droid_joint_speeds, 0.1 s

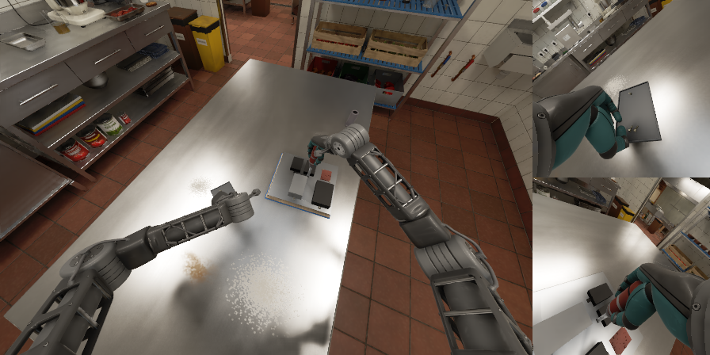R joints 52 34 -47 87 43 -72 25, 661 -188 918, -3 1 -100, 98 20 -3, 27, tips 15 24 124, 24 65 125, 6 66 125, -10 44 56. L joints 48 31 -75 102 20 -107 115, 504 156 794, 1 1 -100, -60 -80 -2, 2, tips 17 -34 107, 18 -59 108, 7 -43 74, -10 -40 66. Torso joints 327. Base. Head 0 58. Camera 228 0 1476, 52 0 -85, 0 -100 0

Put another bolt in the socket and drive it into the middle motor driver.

[-0.01, -0.02, -0.01, -0.02, -0.02, 0.02, 0.01, 0.88, 0.000, 0.000, 0.000, 0.000, 0.000, 0.000, 0.000, 0.000, 0.000, 0.000, 0.000, 0.000, 0.00, 0.00, 0.00, 0.00, 0.00, 0.00, 0.00, 0.99, 0.000, 0.000, 0.000, 0.000, 0.000, 0.000, 0.000, 0.000, 0.000, 0.000, 0.000, 0.000, 0.000, 0.000, 0.000, 0.00, 0.00, 0.00]
